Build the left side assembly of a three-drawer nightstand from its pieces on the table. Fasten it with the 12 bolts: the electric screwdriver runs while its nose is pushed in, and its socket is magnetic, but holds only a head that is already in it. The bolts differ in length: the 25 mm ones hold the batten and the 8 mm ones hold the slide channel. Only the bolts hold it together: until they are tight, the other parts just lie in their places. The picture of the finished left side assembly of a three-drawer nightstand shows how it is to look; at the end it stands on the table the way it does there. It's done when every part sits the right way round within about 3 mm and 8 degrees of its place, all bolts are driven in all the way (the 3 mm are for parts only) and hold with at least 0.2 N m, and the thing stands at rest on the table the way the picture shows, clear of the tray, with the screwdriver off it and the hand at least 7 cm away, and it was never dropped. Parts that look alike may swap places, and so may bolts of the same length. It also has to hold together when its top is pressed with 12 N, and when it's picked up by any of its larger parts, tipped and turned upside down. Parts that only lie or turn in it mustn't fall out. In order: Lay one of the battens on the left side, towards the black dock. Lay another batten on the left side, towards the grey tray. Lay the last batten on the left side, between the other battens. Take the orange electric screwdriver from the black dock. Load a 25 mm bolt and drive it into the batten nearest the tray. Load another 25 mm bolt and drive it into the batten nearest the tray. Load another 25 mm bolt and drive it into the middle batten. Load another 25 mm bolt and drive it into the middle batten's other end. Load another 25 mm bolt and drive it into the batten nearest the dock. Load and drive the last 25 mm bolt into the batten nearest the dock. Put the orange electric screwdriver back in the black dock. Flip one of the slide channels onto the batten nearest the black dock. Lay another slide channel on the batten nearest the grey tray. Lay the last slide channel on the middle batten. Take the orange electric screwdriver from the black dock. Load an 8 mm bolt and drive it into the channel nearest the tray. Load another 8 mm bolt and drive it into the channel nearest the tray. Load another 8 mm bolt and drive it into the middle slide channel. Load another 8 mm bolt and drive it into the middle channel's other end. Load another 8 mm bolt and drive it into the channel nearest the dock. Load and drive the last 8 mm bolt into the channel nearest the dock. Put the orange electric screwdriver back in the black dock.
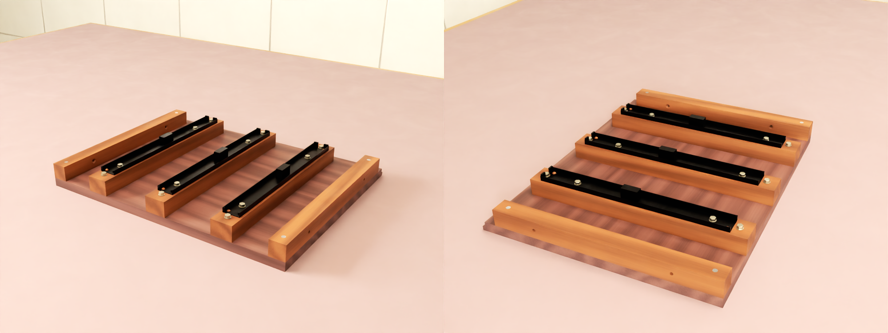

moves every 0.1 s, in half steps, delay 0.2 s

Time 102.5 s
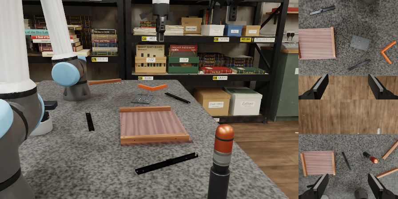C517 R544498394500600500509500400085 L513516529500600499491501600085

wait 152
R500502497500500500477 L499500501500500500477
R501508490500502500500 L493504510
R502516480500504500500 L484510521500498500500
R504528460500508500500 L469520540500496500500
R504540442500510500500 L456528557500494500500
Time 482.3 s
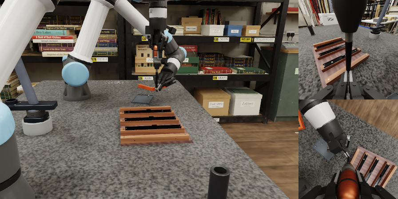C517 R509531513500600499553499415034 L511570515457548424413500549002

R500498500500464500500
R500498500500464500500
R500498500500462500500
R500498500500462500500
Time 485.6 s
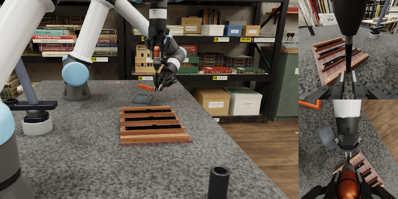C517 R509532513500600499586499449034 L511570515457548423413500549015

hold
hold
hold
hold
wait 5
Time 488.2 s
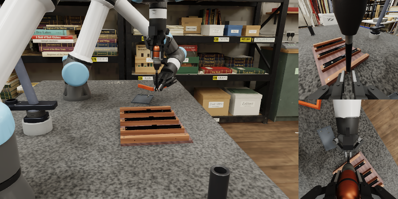C517 R509532513500600499586499449034 L511570515457548423413500549015

hold
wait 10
L503496506
L508490515
L513482533506498503500
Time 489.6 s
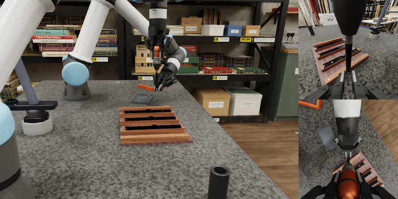C517 R509532513500600499586499449034 L511570516457548423413500549015

L517478550513494506500
R495498493501504499500 L507486555529484516500
R489500482501508499500 L488502552545472525500
R480502463500518500500 L478512548554464527500
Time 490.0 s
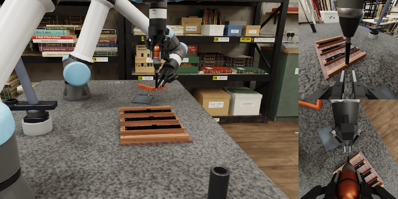C517 R509532513500600499586499448034 L514566524458552425411494545015

R469508442499528501500 L475514548558460526493
R461510427500534500500 L474514547558456523500
R455512416500540500500 L475514548556452521500
R453512412500542500500 L475514548553450519500
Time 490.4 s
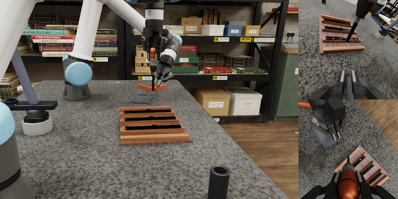C517 R504534503500600499576500435034 L510568534465570439408463511005

R453512412500542500500 L474512547552448515500
R455512413499542501500 L472512545552446512500
R455512413499542501500 L474514547550444508500
R455512413497540500500 L475518548548442503500
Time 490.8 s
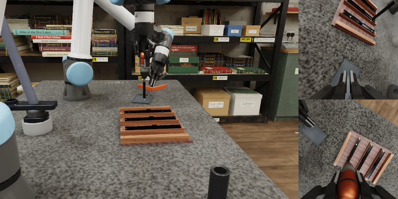C517 R494537484500600500552500415034 L504571545474586456419456462006

R456512414497540500500 L475520548547440502500
R464516429499536501500 L478522542544440499500
R474524449499532501500 L482526535541440494500
R485526472497524500500 L488530522535446491500
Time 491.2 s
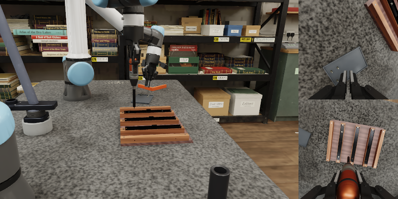C517 R485540465500600500524500403034 L499575555484596478448473419006

R495522490499514499500 L495532509528456493500
R500512500500506500500 L499526501520468493500
L500518500514480494500
L499508499508490497500
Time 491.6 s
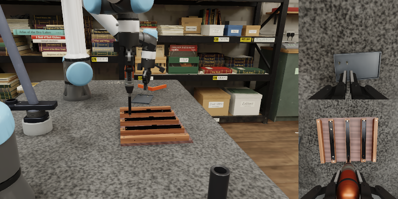C517 R482546460501600499509499400034 L497581559493600496481495402006

hold
hold
L500502500
hold
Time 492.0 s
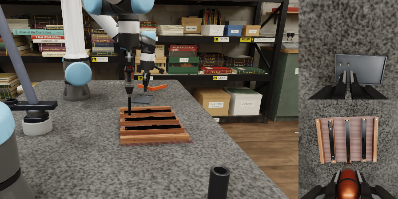C517 R482546460500600499509499400034 L497583559495600500487500401006

L500500500
hold
hold
hold
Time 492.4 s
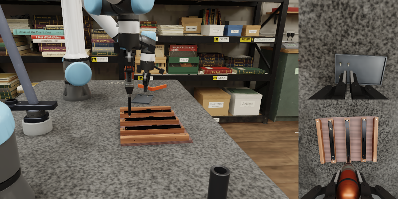C517 R482546460500600499509499400034 L497583559495600500487500401006

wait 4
R500500500
R500506500
R499510499
R500508500
R500506500
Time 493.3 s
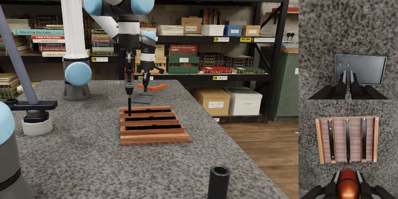C517 R482547460500600499509499400034 L497583559495600500487500401006

R500506500
R500504500
R500502500
R500502500
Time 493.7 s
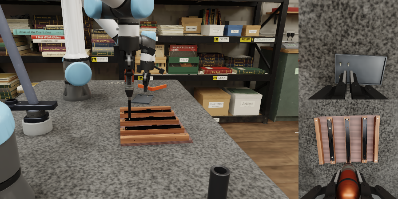C517 R482549460500600499509499400034 L497583559495600500487500401006

hold
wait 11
R500500500
R500504500
R500508500
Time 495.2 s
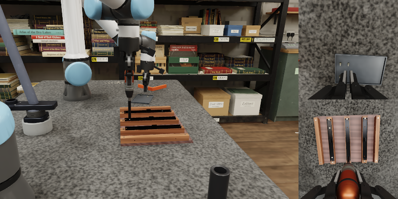C517 R482549460500600499509499400034 L497583559495600500487500401006

R499510499
R499512499
R499508499
R499506499
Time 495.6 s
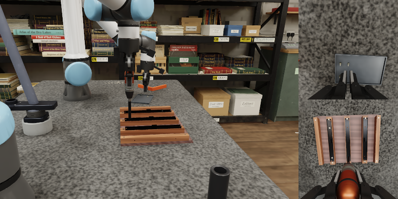C517 R482550460500600499509499400034 L497583559495600500487500401006

hold
R499508499
R499508499
hold
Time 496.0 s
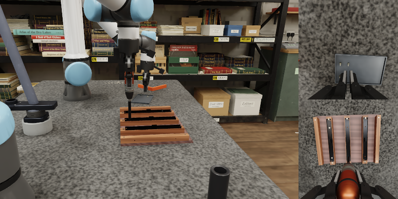C517 R482551460500600500509499400034 L497583559495600500487500401006

hold
hold
hold
R499508499
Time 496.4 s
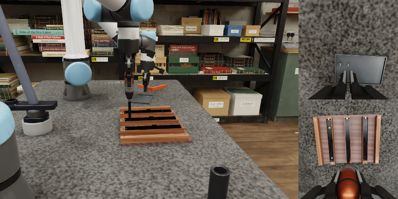C517 R482551460500600500509500400034 L497583559495600500487500401006

hold
R499508499
R499508499
hold
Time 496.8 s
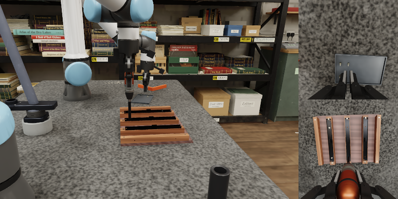C517 R482551460501600500509500400034 L497583559495600500487500401006

R499510499
hold
R499508499
hold
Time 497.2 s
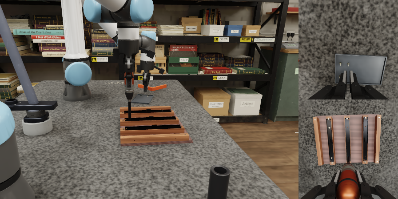C517 R482551460501600500509500400034 L497583559495600500487500401006

R499508499
hold
hold
R499508499
